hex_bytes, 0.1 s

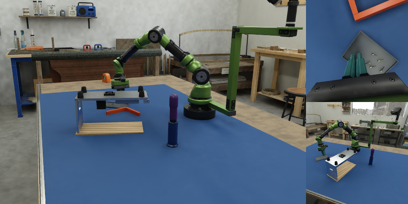R -183 442 1587, 7 99 -12, -86 0 -50, 6. Camera 473, 0 27 96, 100 -1 0

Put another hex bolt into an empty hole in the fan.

800800800800800800EFF
